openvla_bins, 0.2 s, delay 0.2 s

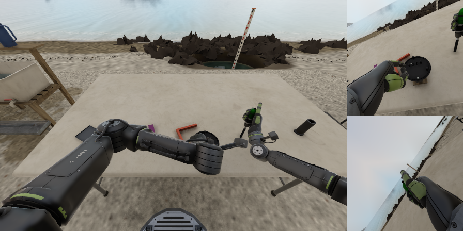R 355 -31 636, -54 -70 47, 84 -45 30, 0, tips 65 95 79, 22 47 84, 5 37 73, -11 34 70, -29 48 76. L 125 151 516, 25 64 73, 22 69 -69, 0, tips 33 -78 94, 29 -110 122, 6 -41 64, -10 -38 59, -22 -38 55. Base. Head 0 45. Camera 585, 0 -71 -71

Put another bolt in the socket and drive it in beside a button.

128 128 128 128 128 128 0 128 128 128 128 130 131 128 128 129 128 129 128 128 128 128 128 128 128 128 128 128 0 128 128 128 128 128 128 128 128 128 128 128 128 128 128 128 128 128 128 128 128
